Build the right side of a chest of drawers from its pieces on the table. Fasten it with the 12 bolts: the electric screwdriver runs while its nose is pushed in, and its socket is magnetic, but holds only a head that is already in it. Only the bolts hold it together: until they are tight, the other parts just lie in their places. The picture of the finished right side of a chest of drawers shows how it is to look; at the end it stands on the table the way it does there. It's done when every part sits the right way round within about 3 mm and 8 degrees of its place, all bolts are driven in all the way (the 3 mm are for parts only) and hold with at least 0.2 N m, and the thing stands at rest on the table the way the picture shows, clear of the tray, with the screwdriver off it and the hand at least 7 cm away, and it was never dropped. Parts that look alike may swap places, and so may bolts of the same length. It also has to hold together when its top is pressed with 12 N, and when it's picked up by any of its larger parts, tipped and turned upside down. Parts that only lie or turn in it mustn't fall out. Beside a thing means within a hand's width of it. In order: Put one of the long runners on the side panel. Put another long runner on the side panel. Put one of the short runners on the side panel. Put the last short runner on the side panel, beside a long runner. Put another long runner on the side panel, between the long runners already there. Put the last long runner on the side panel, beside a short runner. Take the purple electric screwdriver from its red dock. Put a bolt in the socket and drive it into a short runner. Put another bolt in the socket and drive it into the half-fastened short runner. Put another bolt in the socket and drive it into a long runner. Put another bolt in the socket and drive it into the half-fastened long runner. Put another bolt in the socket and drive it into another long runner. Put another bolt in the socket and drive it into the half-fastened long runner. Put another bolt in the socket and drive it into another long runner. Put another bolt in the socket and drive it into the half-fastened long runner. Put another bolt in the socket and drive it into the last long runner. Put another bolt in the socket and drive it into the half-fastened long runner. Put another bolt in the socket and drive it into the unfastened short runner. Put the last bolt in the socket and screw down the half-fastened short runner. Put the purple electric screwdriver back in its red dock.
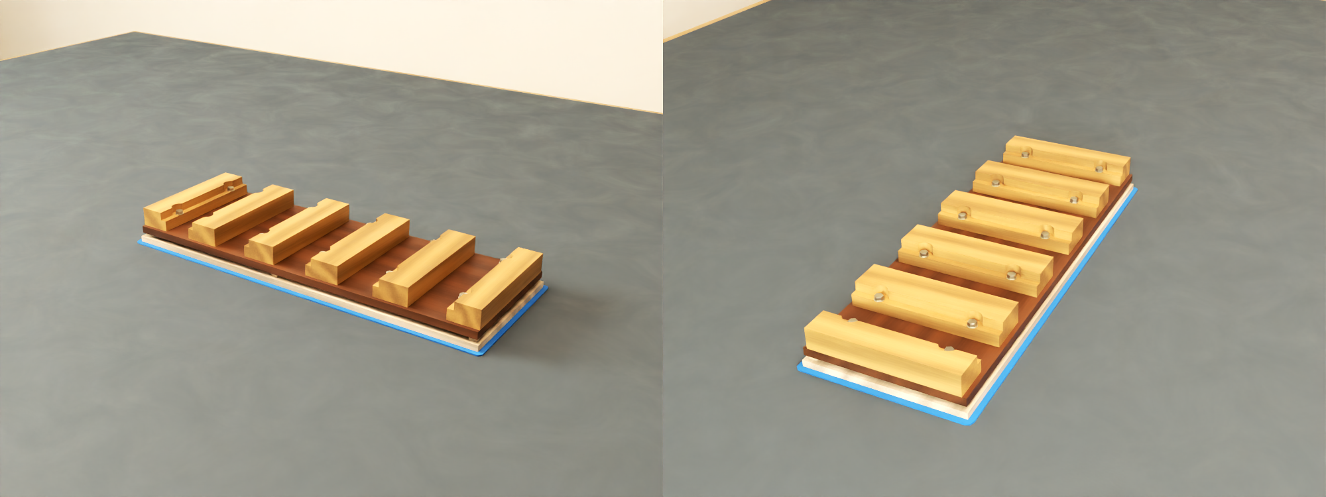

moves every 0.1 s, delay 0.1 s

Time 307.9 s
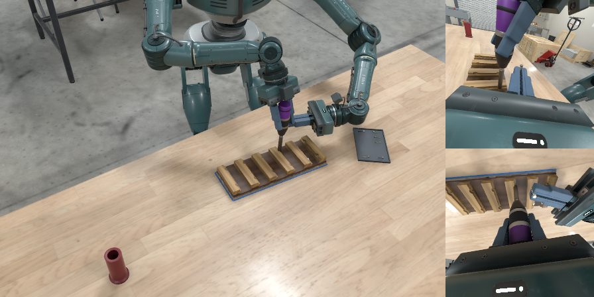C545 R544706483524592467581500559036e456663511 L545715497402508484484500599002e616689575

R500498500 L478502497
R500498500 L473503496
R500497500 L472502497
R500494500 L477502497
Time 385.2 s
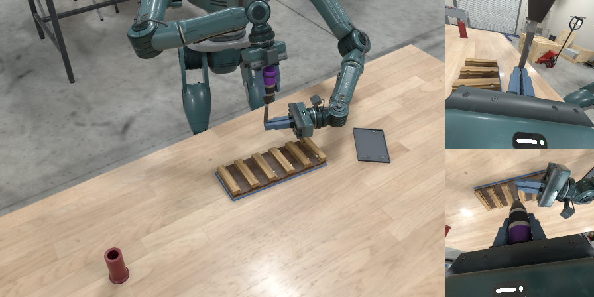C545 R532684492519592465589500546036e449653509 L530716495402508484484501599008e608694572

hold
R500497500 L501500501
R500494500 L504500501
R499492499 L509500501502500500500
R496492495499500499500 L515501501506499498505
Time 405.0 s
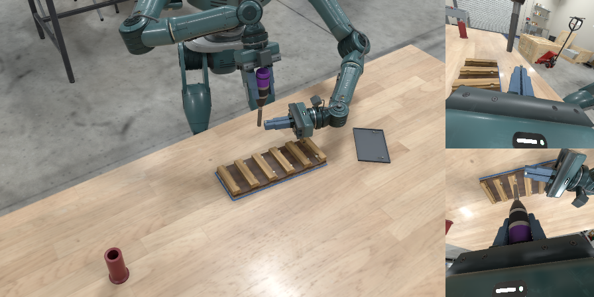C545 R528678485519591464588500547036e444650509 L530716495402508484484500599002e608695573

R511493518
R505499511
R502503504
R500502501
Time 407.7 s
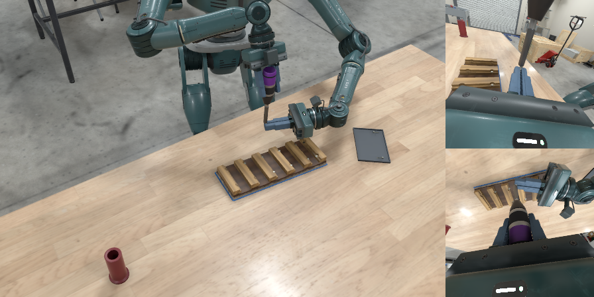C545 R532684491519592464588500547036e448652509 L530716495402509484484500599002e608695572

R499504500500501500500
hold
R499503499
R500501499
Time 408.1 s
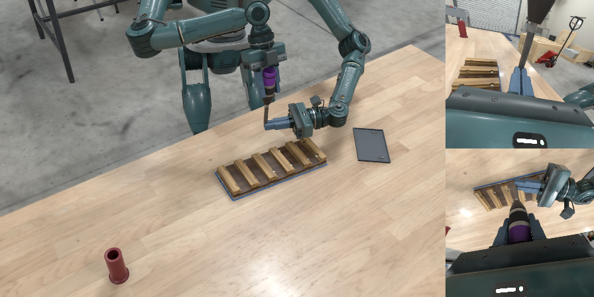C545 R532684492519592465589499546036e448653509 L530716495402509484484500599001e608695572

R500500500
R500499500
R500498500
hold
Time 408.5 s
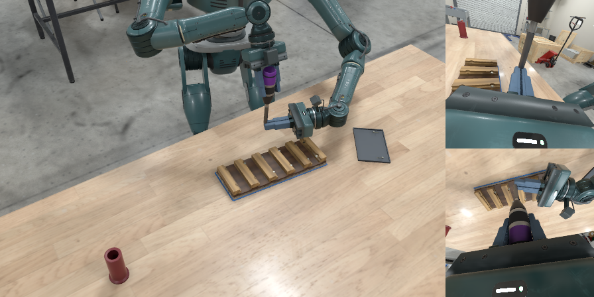C545 R532684492519592465589500546036e448652509 L530716495402508484484500599002e608695572

hold
hold
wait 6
L500500500500500500510
hold
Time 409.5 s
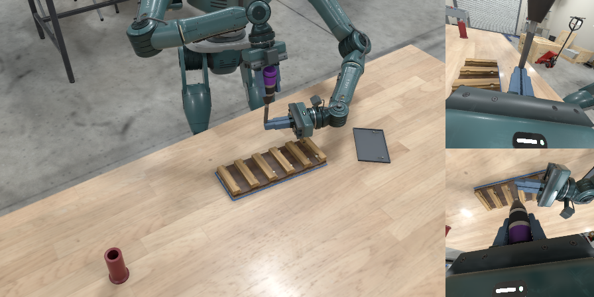C545 R532684491519592465589500546036e448652509 L530716495402508484484500599002e608695572

hold
hold
R500497501 L502500501
R500494501 L505500501
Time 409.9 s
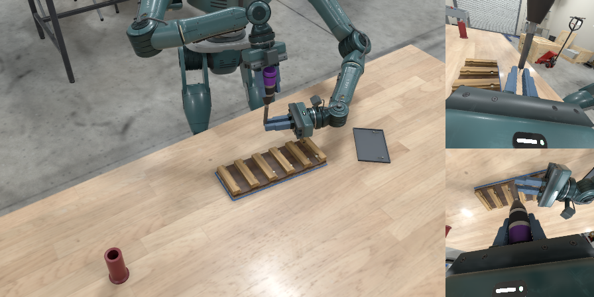C545 R532684491518592465589500546036e448652509 L530716495402508484484500599012e608695572

R499492498 L509500501501500500500
R498491493 L516501500505499498505
R496493485499500499500 L522502500511498496500
R494499475498499499500 L528503499520497493500
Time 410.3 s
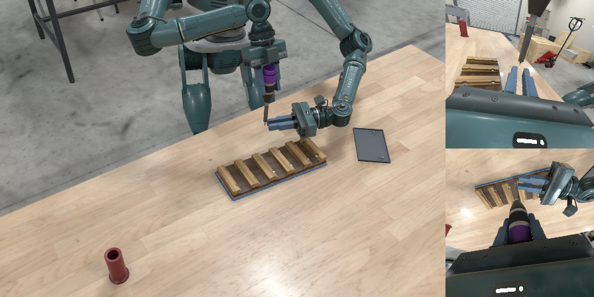C545 R532681490519592465589500546036e448651509 L534716496402509484484498599015e610694573

R492506465497499499500 L531504498527496490497
R490513457497500499500 L534505497533493488500
R489517454497500498500 L535506496536490487500
R488520455497500498500 L536505495537487486500
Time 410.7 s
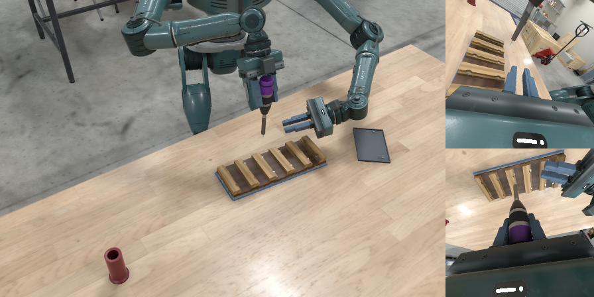C545 R529684477520590462588500547036e445652509 L546717495405528484475465590014e617685573

R490522460497499498500e495515502 L536505495536485486500
R492521469 L535506496535482486500
R495519480498500499500 L535506496534480485500
R498514490 L535505496532478485500
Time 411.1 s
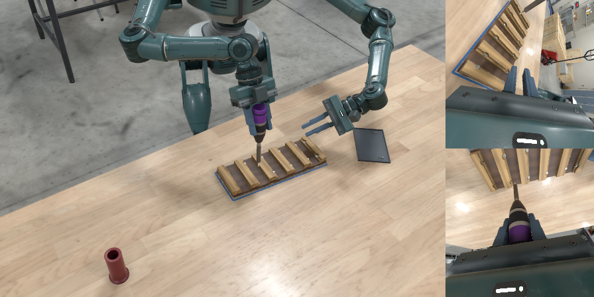C545 R525693460523588459588499547036e443657510 L561719493416553486449434555014e622672571

R499511497 L535504495530476485500
R499505499 L536505496529474485500
R500502500 L537504496528472485500
L537504497525471484500
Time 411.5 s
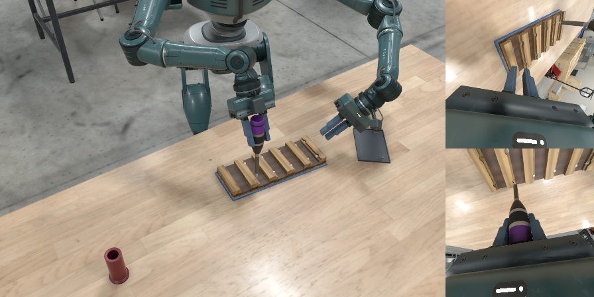C545 R524698457523588458588500547036e442660510 L576721491434574489425434502014e624662569

L537505496523470484500e497478491
L537505495521468484500
L537504494519466483500
L537503495516465483500
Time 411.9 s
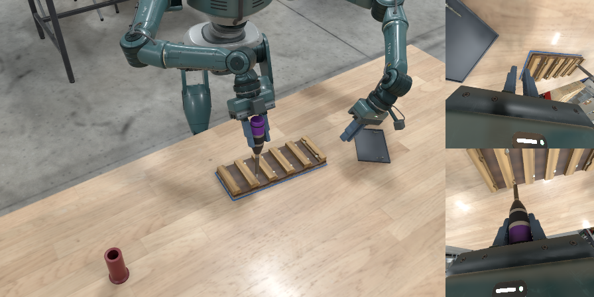C545 R524698457523588458588499547036e442661510 L591723489456590493424459449014e623654565

L537504496514465483500
L537504496511465483500
L534504496509467483500
L529506497506471485500
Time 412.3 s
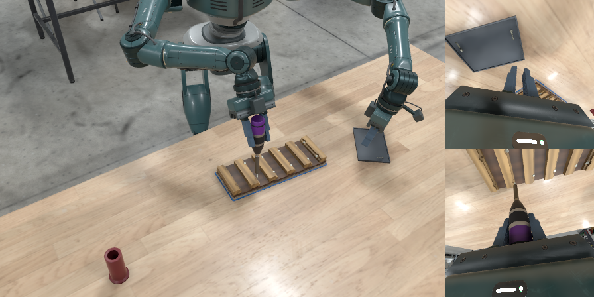C545 R524698457523588458588500547036e442661510 L606725486481598497454489412014e619649561

L522508498503478489500
L514509498501486493500
L507509499501493496500
L502507500500497498500
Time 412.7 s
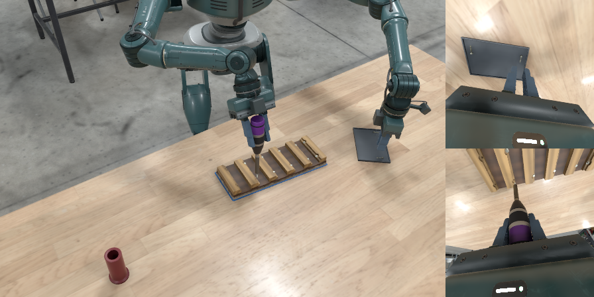C545 R524698457523588458588500547036e442661510 L616728485498600500485499401014e616648557

L500504500
L500501501500500500500
hold
hold
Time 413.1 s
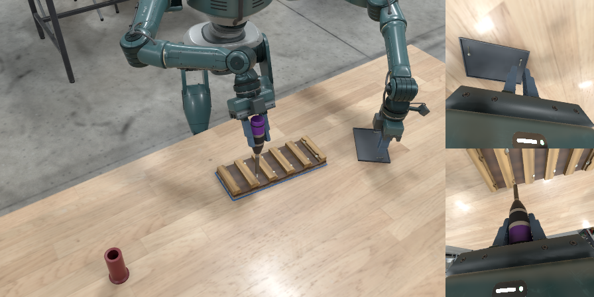C545 R524698457523588458588500547036e442661510 L617730485500600500488500401014e616649557

L500500500
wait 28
R499500500 L500502500498500500497
R498503501 L500512500491501501509
R498506502 L500520500485502502497
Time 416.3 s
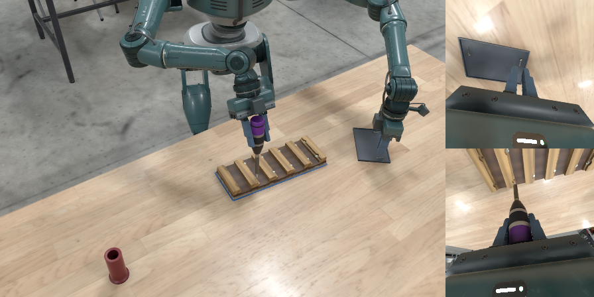C545 R524698457523588458588499547036e442661510 L617731485500600498487498401011e616649557

R499506502 L500519500488501502497
R500504501 L500512499
L499507499499500500497
R500500501 L500504501
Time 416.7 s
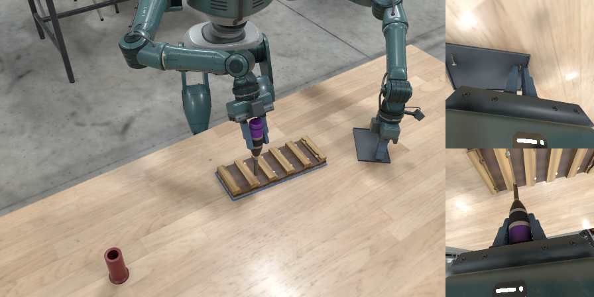C545 R523701457523588458588500547036e442662511 L617737485498599485486484402009e621651563

R499500501 L500502502500500500504
R499500501 L501502503
L501501503501500500500
R500499500501500501500 L501500503503500500500
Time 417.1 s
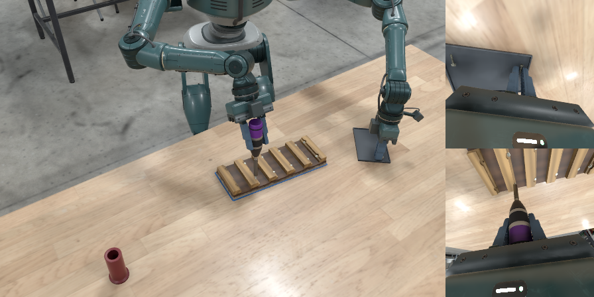C545 R523701458523588458588499547036e441662511 L617738485498599484486484402007e621652563

R502500498503500503500 L501501502507500499500
R503500495505500503500 L500502500510500498500
R503500494505500503500 L500503500510500498500
R502500495504500502500 L500503500507500499500
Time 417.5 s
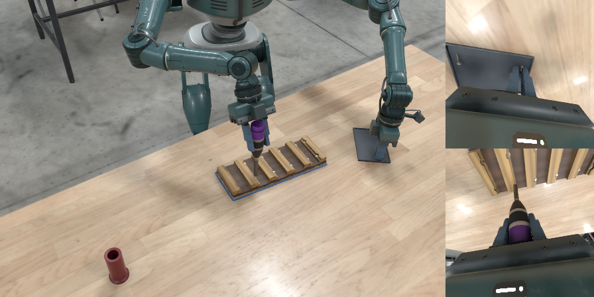C545 R524701456521590462588500547036e444661510 L617739486499600495486495401007e618653559

R502499497
L500502500501500500500
hold
hold
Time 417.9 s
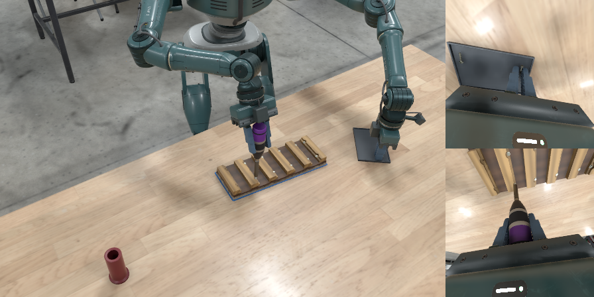C545 R525702455519591464588500547036e447660510 L617739486500600500486500401007e615654556

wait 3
L500502500500500500497
R500501500
R500502500
R500504500
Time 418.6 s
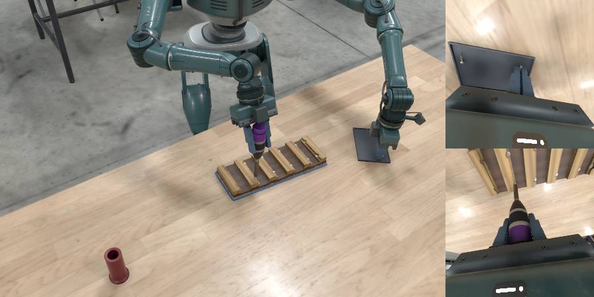C545 R525702455519591464588500547036e447661510 L617739486500600501486501401002e615654556

R500503500
R499504500
R499504500
R499504500
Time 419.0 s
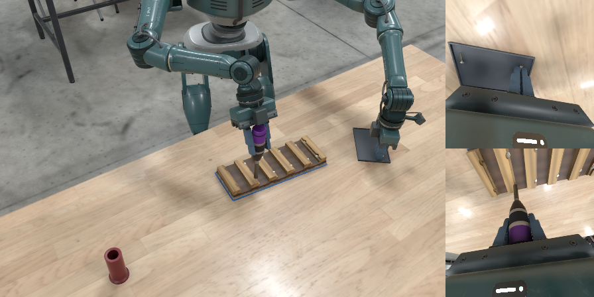C545 R525703455520591464588500547036e447661510 L617739486500600501486501401002e615654556

R500506500
R500507500
R500507500
R500507499
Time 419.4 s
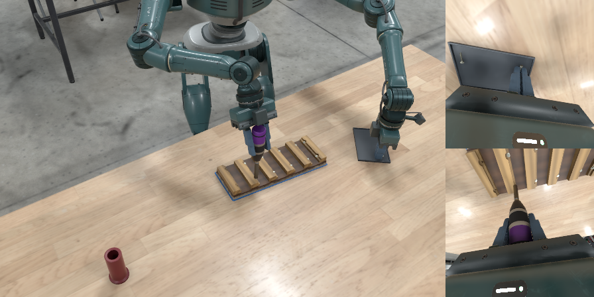C545 R525704455520591464588499547036e447662510 L617739486500600501486501401002e614654556

hold
hold
R500506500
L499499499
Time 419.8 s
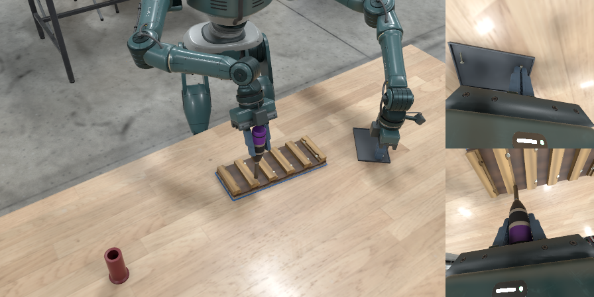C545 R525704455520591464588499547036e447662510 L617739486500600501486501401002e614654556

L499494499
L498487499499502501500
R500506500 L496482500499504502500
L490481501499509504500
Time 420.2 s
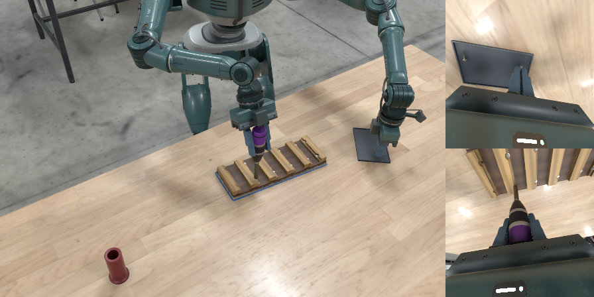C545 R525704455520591464588500547036e447662510 L616735486499600500484499401002e615653557

L483482501499515508500
L475487501497523512500
L468491502494530515500
L463495504491534517500
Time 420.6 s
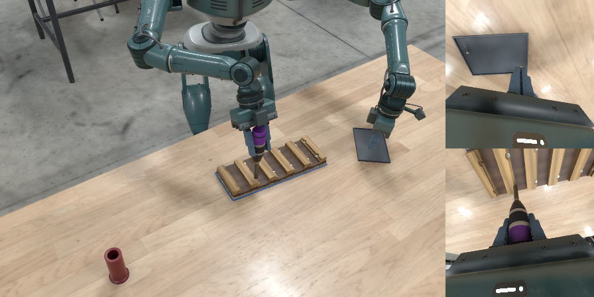C545 R525705455519591464588500547036e447662510 L608728487486599498460492409002e618650560

R500506500 L461496504488535517500
L460496502486534517500
R501506500 L459495501484534517500
L460496503481533517500
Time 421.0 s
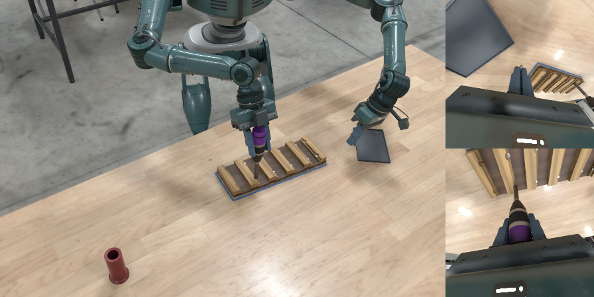C545 R525705455519591464588500547036e447662510 L592726489461592494427465442002e622654564

R500506500 L460496504479532517500
L460495504476530516500
L460494503474529516500
R500506500 L460494503473527516500e499519505
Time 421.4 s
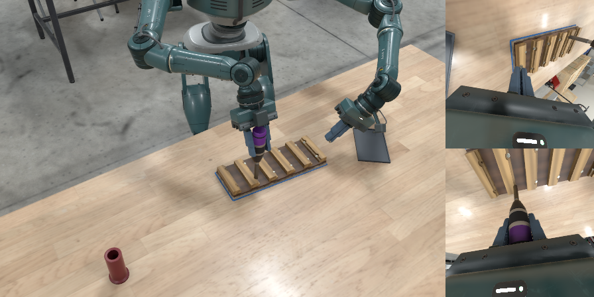C545 R525705455519591464588500547036e447662510 L575724491438578489423437494002e623661567

L460494502471526515500
R500507500 L461493503469524515500
L463493504467521515500
L463493505466519515500
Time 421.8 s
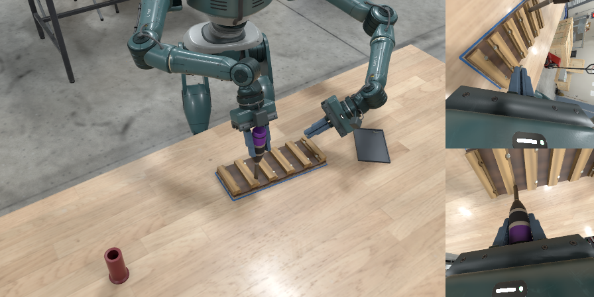C545 R525705455519591464588500547036e447662510 L559721493419557487445432548002e622670569

L462493505465517514500
L462492504464515514500
L463492504463512514500
R499506500 L465493504465509513500
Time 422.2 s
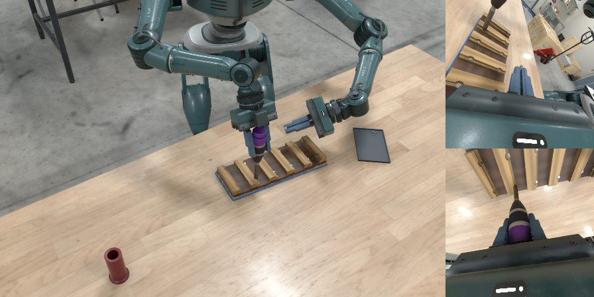C545 R525705455519591464588500547036e447662510 L544718495406532485472459587002e618683571

L469494503468506512500
L477495502474504509500
R500506500 L484497501482502507500
L492498500490501504500
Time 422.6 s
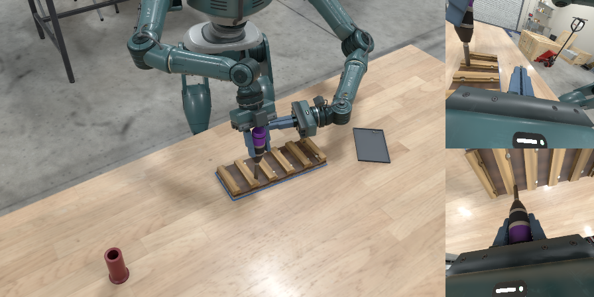C545 R525705455520591464588500547036e447662510 L532716496402511484483496598002e611694573

R500507499
hold
hold
hold
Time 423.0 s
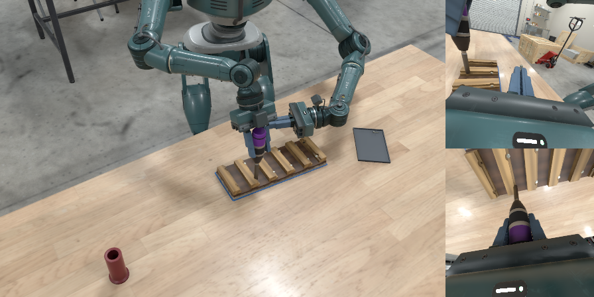C545 R525706455519591464588500547036e447662510 L531716496402507484484501599002e609697573

hold
hold
hold
R500506500
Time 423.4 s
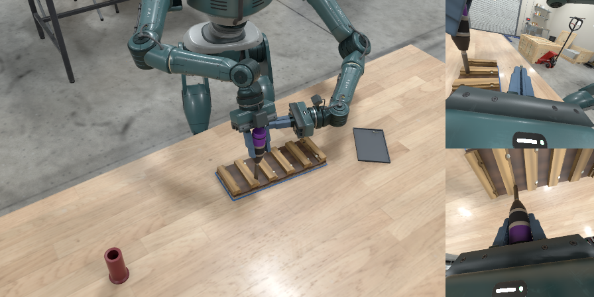C545 R525706455519591464588500547036e447662510 L531716496402508484484501599002e609697573

hold
hold
hold
hold
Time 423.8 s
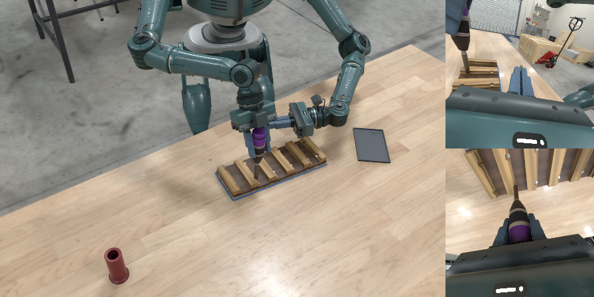C545 R525706455519591464588500547036e447662510 L531716496402508484484501599002e609697573

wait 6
R500505500
R500502500
R500499500
R500499500
R500498500
R500496500
